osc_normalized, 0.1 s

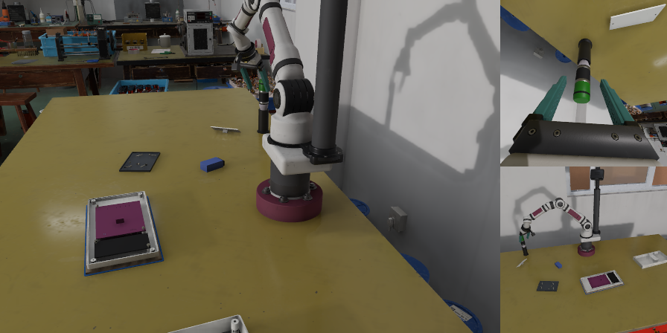R -54 -554 943, -37 -33 -87, 68 -74 -1, 66. Camera 314 918 1303, -20 -89 -41, -97 22 0

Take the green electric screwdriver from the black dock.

[-0.012, -0.011, -0.022, 0.000, 0.000, 0.000, -0.66]
